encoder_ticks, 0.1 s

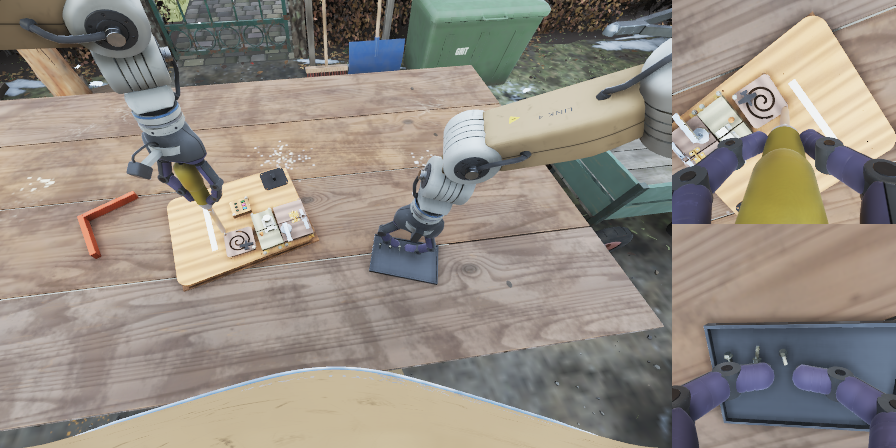R joints 95 13 -129 92 -45 2 -84, 395 -147 17, 3 11 -99, -30 -95 -11, 12, tips 0 -15 130, 0 14 130. L joints 112 23 -120 86 -74 25 50, 421 252 169, -11 2 -99, 18 98 0, 21, tips 0 19 145, 0 -19 146. Torso joints 488. Base. Head 0 57. Camera 94 0 584, 54 0 -84, 0 -100 0
3133,2200,580,3098,1536,2068,1092,12,0,-15,130,0,14,130,3325,2306,678,3028,1211,2333,2615,21,0,19,145,0,-19,146,488,0,0,2048,2047,2696

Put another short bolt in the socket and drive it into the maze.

3133,2200,580,3098,1536,2068,1092,12,0,-15,130,0,14,130,3320,2307,678,3030,1214,2328,2617,6,0,-10,130,0,23,119,488,0,0,2048,2047,2696
